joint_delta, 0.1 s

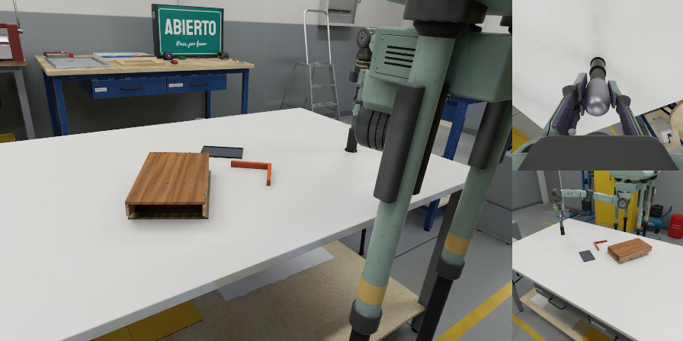R joints 77 99 -82 64 95 -101 -73, 678 -444 161, 0 1 -100, 87 -48 -1, 33. Torso joints 621. Base. Camera -174 598 460, 75 -53 -40, -56 -83 5

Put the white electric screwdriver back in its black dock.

R499500500499500498500482 B500500500
